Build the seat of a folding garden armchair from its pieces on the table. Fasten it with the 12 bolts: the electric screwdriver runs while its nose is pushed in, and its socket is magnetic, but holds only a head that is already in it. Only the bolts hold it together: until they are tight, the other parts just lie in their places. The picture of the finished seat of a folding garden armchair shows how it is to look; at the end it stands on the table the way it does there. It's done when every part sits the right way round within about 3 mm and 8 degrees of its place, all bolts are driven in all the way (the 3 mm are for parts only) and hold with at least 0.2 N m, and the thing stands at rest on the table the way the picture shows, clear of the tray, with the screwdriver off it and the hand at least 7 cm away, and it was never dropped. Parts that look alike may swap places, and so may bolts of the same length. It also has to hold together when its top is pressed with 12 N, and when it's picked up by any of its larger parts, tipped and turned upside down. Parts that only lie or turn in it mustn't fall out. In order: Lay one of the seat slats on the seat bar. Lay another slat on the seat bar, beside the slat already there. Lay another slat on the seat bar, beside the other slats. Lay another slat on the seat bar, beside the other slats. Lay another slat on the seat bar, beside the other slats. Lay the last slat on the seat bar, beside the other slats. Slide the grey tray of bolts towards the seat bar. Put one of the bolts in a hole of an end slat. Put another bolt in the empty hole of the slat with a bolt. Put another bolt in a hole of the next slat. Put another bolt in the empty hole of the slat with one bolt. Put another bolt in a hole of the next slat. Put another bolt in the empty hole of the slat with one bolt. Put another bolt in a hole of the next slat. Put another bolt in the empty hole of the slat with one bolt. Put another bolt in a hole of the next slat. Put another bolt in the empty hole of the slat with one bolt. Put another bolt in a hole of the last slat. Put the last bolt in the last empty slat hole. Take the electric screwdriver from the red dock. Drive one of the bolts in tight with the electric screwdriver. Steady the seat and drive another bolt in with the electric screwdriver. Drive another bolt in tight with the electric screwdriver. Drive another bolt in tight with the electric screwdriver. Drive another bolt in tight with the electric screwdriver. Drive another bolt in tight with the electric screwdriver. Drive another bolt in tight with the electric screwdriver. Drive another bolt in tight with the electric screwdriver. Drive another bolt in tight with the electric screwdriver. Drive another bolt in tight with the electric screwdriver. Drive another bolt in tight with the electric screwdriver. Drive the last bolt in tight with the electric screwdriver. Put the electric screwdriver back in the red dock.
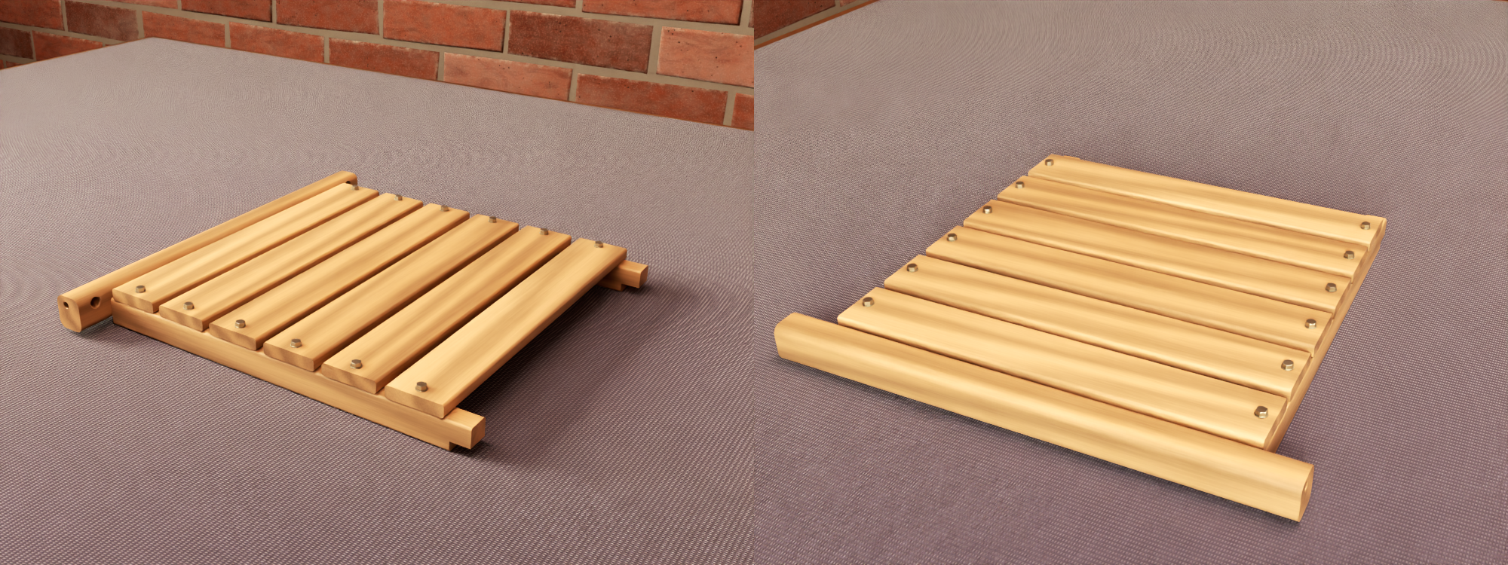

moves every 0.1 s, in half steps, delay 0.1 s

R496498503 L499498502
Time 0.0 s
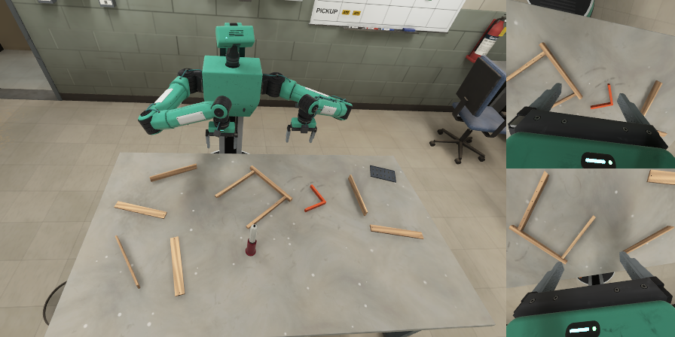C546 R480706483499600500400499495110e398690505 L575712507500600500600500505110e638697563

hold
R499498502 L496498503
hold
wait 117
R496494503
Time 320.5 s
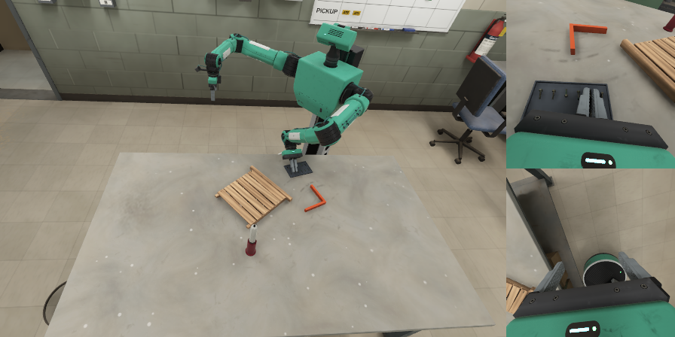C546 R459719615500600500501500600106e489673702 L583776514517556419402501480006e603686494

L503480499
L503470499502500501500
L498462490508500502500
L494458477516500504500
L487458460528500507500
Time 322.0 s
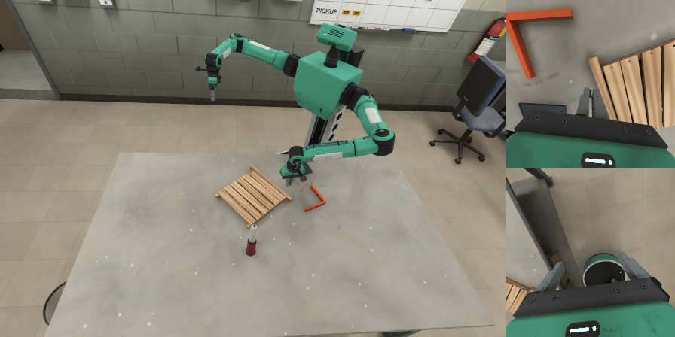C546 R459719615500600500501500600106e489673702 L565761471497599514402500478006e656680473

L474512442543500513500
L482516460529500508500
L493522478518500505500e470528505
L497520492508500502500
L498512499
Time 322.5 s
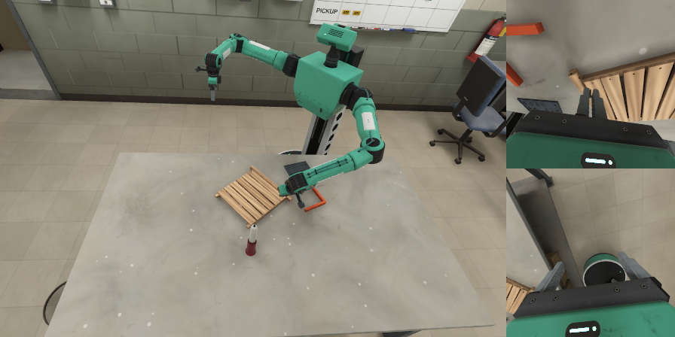C546 R459719615500600500501500600106e489673702 L560766461490592539403499478006e650690473

L502506501
hold
hold
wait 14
L500500500
L501502498
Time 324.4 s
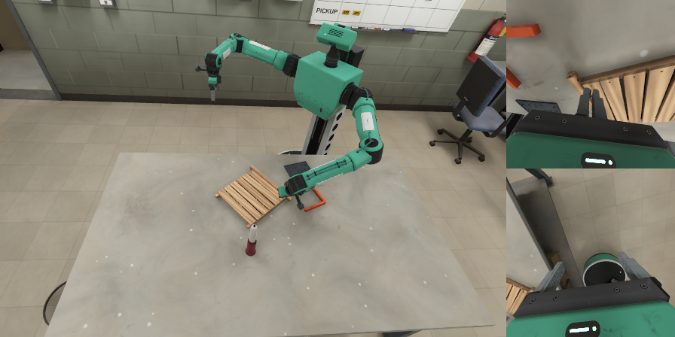C546 R459719615500600500501500600106e489673702 L560767461490592539403499478006e649691474

L501506498
L501506498
L500506500
L502506501
L504506502
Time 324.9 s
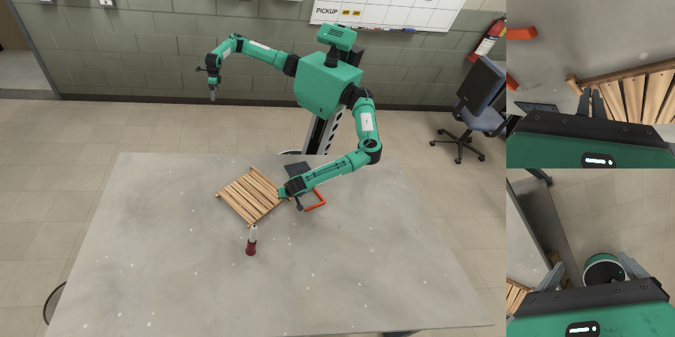C546 R459719615500600500501500600106e489673702 L560769461490592539403499478006e649692474

hold
L501500503
hold
L501500503
L501500503
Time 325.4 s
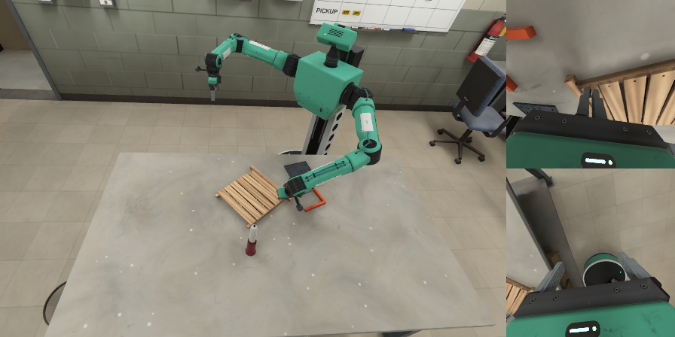C546 R459719615500600500501500600106e489673702 L560770461490592539403499478006e649692474

L501500503
L501500503
L503502504
hold
L502502501
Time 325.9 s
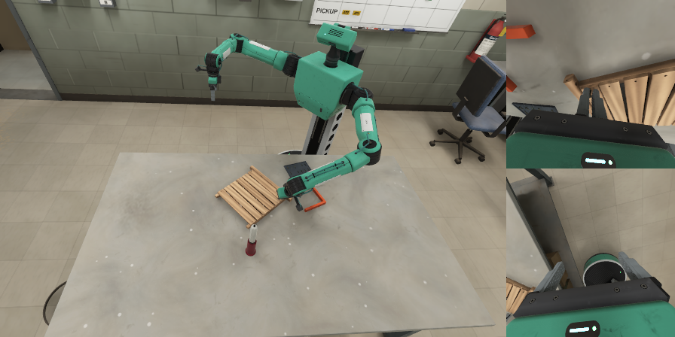C546 R459719615500600500501500600106e489673702 L560770462490592539403499478006e649693474

L503504499
L503504499
hold
L504498502
hold
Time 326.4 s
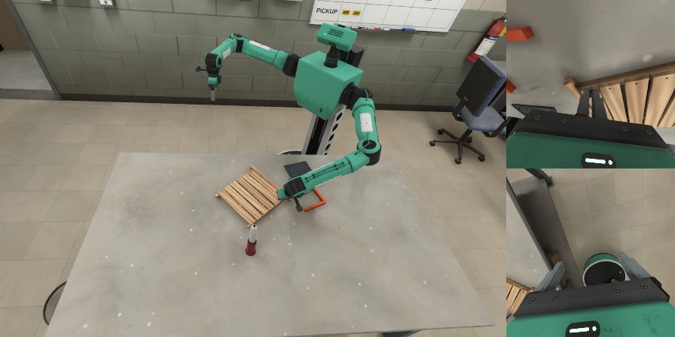C546 R459719615500600500501500600106e489673702 L560771462490592539403499478006e649693474

L504498502500500500514
L504498502500500500512
hold
hold
L502496501
L502492501
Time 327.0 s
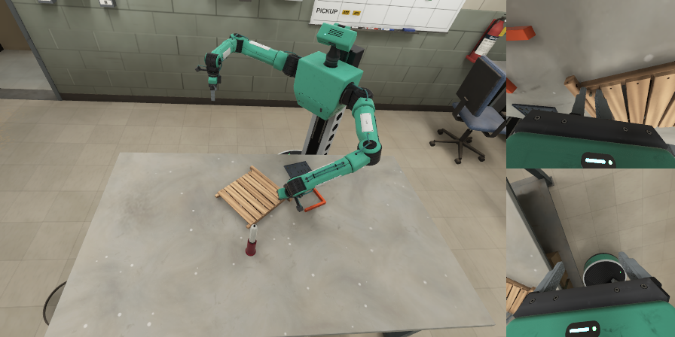C546 R459719615500600500501500600106e489673702 L560771462491592539403499478018e649693474

L502488501
L502486501
L502488501
hold
hold
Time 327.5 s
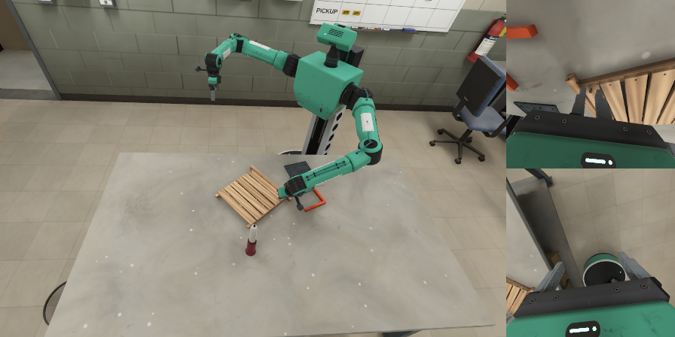C546 R459719615500600500501500600106e489673702 L560769462490592539403499478018e649692474

hold
hold
Le510706537
hold
hold
hold
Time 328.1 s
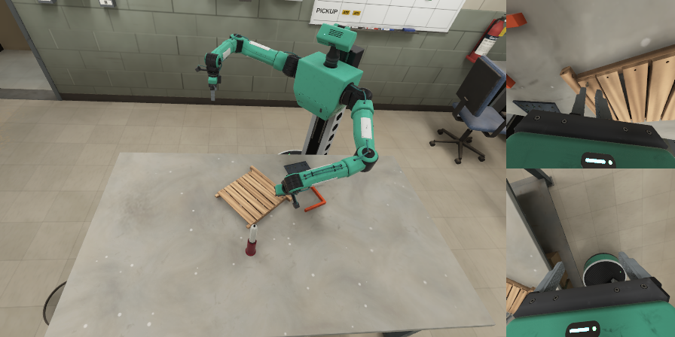C546 R458719615500600500501500600106e489673702 L559768462491592539402499479018e650713477

hold
hold
hold
L500496500
L502492501
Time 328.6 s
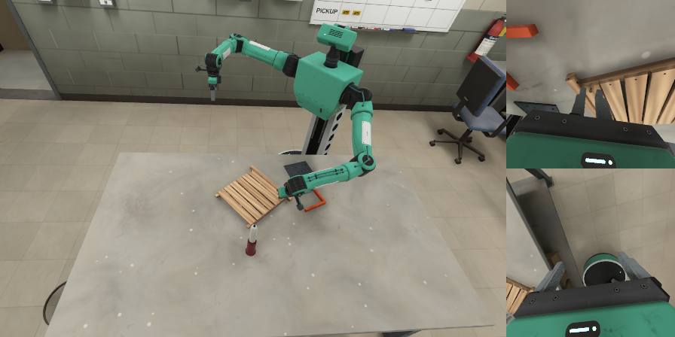C546 R459719615500600500501500600106e489673702 L560768462490592539403499478018e651718478

L504486506497500501500
L507478517491498500500
L511474530482498495500
L517476551471498492500
L521480569462498492500
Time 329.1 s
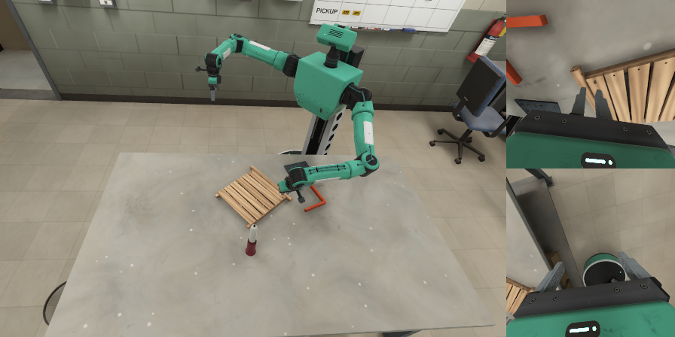C546 R459719615500600501501499600106e489673702 L563763470494597522403499476018e657716477

L524484582454498488500
L527486588451498486495
L526490590449498485500
L527492588446496486500
L525496587447496484500e436474503
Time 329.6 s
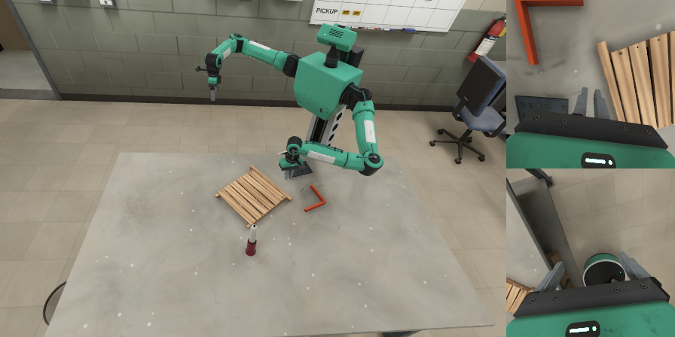C546 R459719615500600501501499600106e489673702 L569760493505597474403498474013e655713476

L526498590449498485500e413448503
L527502588449498485500e392440510
L530510587450496484500e372446527
L526518585453496483500e353442546
L525526580454496484500e340432567
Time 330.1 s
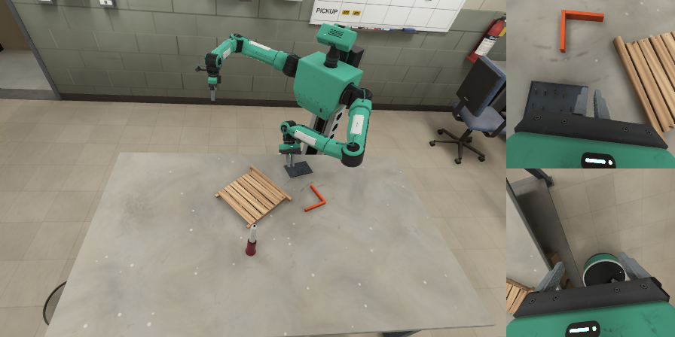C546 R459719615500600500501500600106e489673702 L575763515517576437404499473013e625699481

L524530564460496486500e355442579
L518530543470496489500e388460575
Re498500495 L516532522481496493500e426478557
L513528505491498495500e457486536
L509520496496500498500e479488519
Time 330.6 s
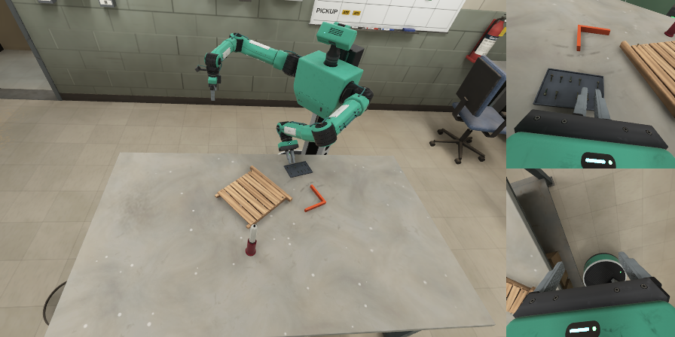C546 R459720615500600501501499600106e489673702 L580771524524556421404500471013e599689498

Re497500496 L505510496
Le495496504
Re498510495
hold
hold
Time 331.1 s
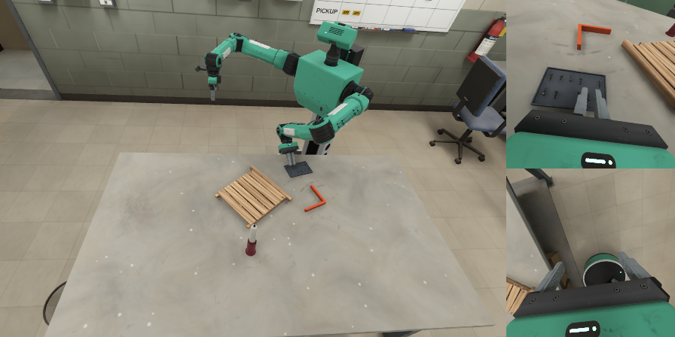C546 R458720615500600501501499600106e489674702 L580773524524556421404500471013e598689499

hold
hold
hold
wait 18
L503500499500498500500
L501504498500496500500
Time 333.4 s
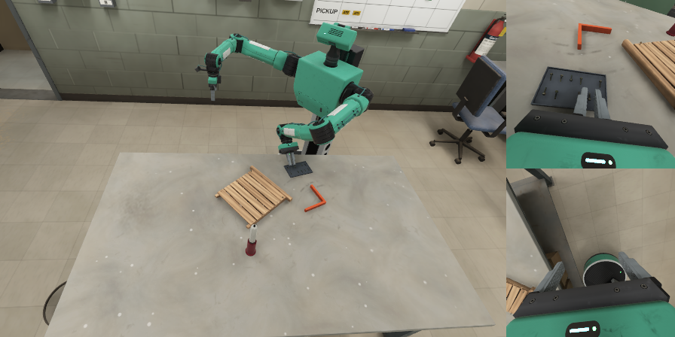C546 R459719615500600500501500600106e489673702 L580773524525556421405500470013e598688499

L501508498500494500500
L502508501
L502508501500498500500
L503508499500498500500
L503508499
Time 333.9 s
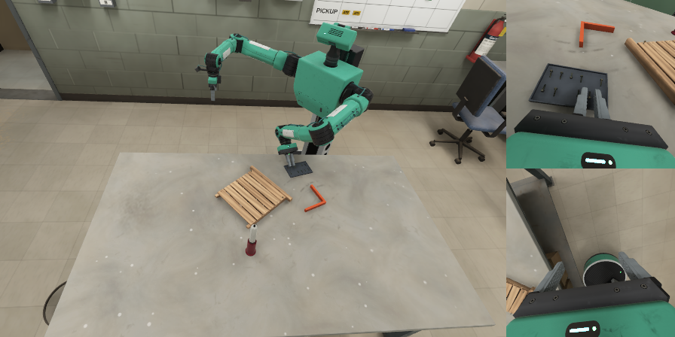C546 R459719615500600500501500600106e489673702 L580775524528556422406500467013e598691499

L502508501
L502508501
L503506499
L503498499500500500487
hold
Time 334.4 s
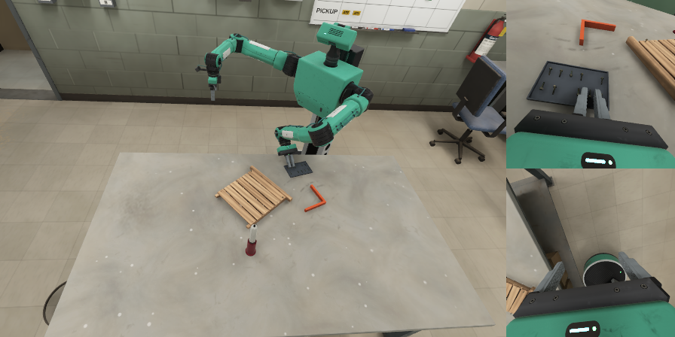C546 R459719615500600500501500600106e489673702 L580776524528555421406500467006e597692499

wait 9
L502500501
hold
hold
hold
hold
hold
hold
hold
hold
L502496501
L502490501e493482505
